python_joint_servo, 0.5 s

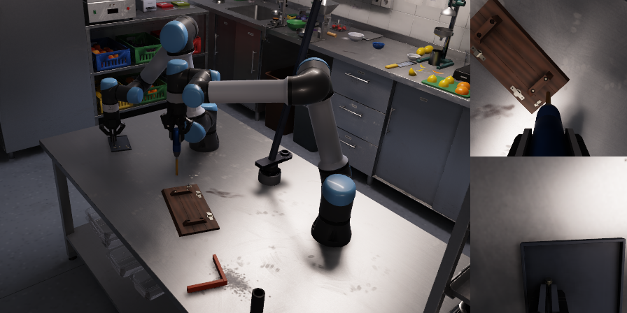R joints -54 11 131 142 90 -123, 420 -680 788, 0 1 -100, -94 35 0, 2. L joints 47 20 78 99 90 77, 394 -138 1032, 1 0 -100, 49 -87 1, 32. Camera 1267 1269 1892, -56 -67 -50, -79 62 5
right.servo_j([-0.934, 0.200, 2.283, 2.475, 1.569, -2.144])
right.gripper.move(0.002)
left.servo_j([0.829, 0.346, 1.358, 1.720, 1.579, 1.339])
left.gripper.move(0.032)

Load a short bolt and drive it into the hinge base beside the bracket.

right.servo_j([-0.926, 0.146, 2.264, 2.376, 1.560, -2.084])
right.gripper.move(0.000)
left.servo_j([0.828, 0.345, 1.357, 1.719, 1.577, 1.157])
left.gripper.move(0.023)
